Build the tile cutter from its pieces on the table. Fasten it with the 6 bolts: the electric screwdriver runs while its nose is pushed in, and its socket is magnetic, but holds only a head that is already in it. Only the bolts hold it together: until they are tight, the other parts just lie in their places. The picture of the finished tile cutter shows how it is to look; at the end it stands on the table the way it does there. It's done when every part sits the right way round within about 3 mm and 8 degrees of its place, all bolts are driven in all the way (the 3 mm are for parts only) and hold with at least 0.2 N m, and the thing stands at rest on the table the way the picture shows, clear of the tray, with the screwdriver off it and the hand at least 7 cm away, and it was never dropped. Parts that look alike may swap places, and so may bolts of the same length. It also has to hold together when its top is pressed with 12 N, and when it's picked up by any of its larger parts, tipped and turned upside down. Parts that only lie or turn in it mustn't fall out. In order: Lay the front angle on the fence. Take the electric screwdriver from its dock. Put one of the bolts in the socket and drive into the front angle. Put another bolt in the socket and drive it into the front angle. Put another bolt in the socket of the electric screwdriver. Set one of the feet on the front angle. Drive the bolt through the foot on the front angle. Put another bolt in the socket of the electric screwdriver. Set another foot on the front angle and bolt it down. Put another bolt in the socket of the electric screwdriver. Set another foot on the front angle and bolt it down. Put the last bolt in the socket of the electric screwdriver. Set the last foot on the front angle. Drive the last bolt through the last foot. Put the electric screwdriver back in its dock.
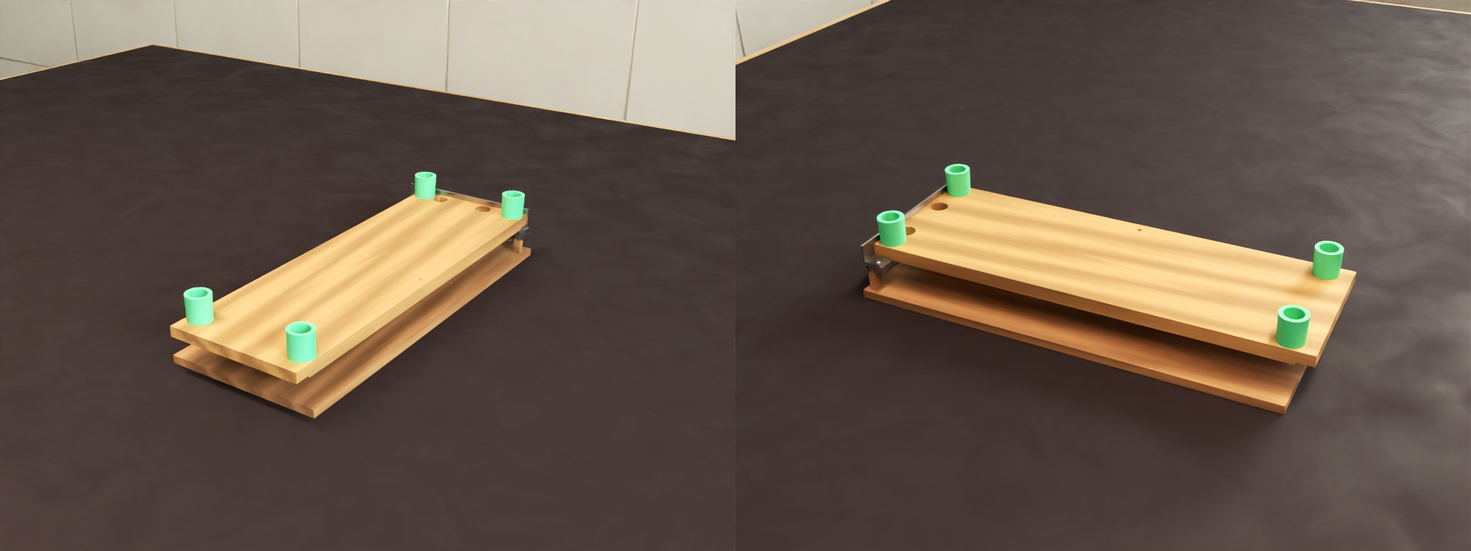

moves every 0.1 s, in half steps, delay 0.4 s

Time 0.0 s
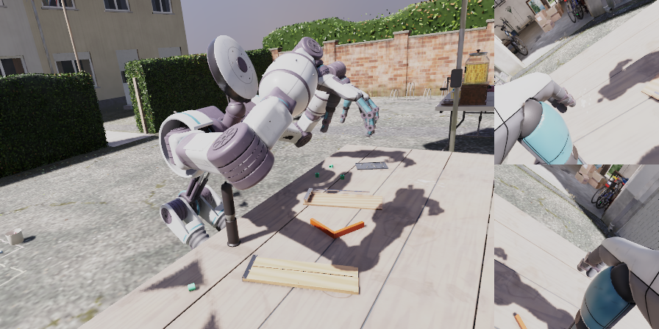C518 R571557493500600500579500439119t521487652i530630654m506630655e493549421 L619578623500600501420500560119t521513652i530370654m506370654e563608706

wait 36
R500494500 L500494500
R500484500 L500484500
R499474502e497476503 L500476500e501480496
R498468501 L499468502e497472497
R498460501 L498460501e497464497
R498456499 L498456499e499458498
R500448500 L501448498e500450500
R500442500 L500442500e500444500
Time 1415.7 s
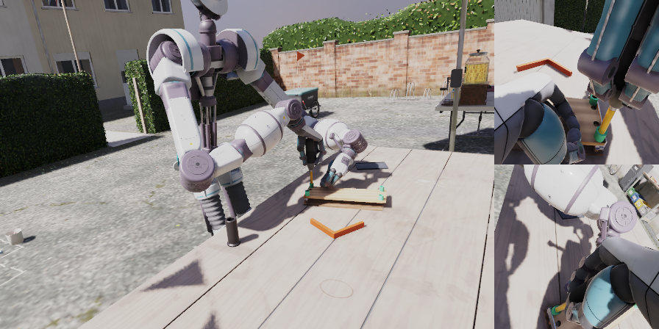C518 R556608580491599494592510538018t524539653i533575653m508581653e450583505 L566635575437577509514500599000t524451633i528435635m509445581e559585696

hold
R499516498
hold
Rt499525492
Rt499525491i499495499
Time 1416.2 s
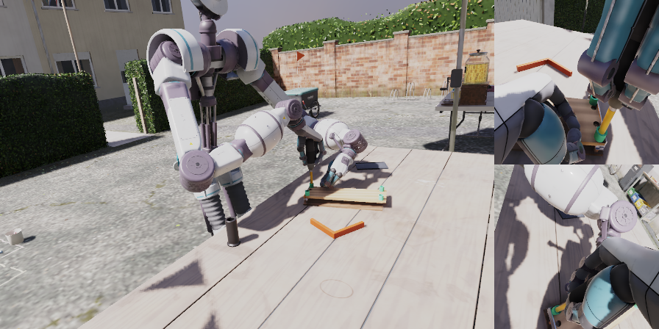C518 R556608580491599494592510537018t524539653i533575653m508581653e450583505 L566635575437577509514500599000t524451633i528435635m509445581e559585696

Rt504526491i499496499
Rt510527491i499500500
Rt509528491m498479490
R499514496i499497499e484528529
Rt504527491i499495499
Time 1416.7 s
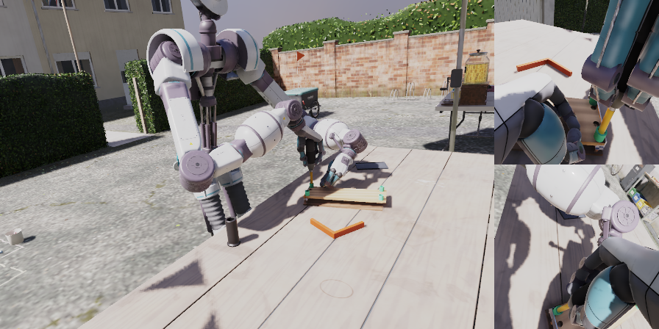C518 R556609580491599494592511538018t515538653i533572653m510581653e450583505 L566635575437577509514500599000t524451633i528435635m509445581e559585696

R498516499t502526491
hold
hold
R499518496
hold
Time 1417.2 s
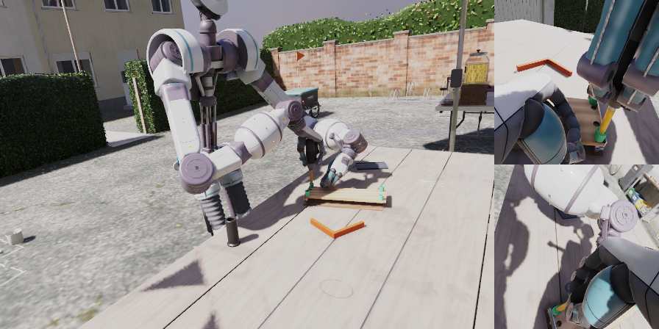C518 R556609580491599494592510538019t523538653i533575653m508581653e449586508 L566635575437577509514500599000t524451633i528435635m509445581e559585696

Rt501529489i499490496m500486496
hold
hold
Ri498491497
hold
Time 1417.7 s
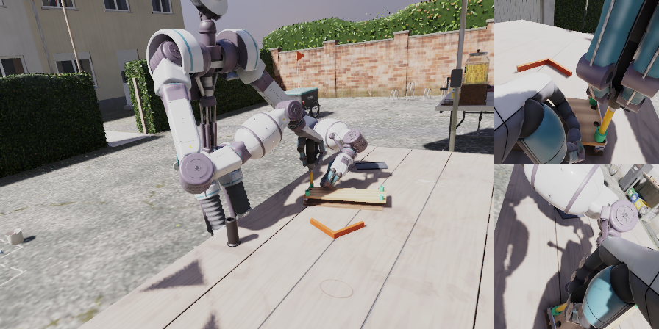C518 R556609580492599494592510538019t524538653i533575653m508580652e449586508 L566635575437577509514500599000t524451633i528435635m509445581e559585696

hold
hold
hold
hold
hold
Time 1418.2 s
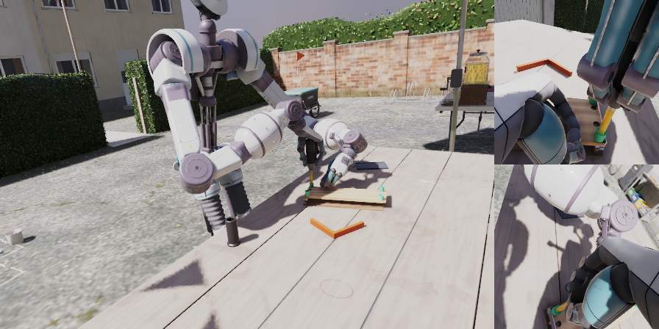C518 R556609580491599494592510537018t524538653i533574653m509580653e449586508 L566635575437577509514500599000t524451633i528435635m509445581e559585696

hold
hold
hold
hold
Rt502529489
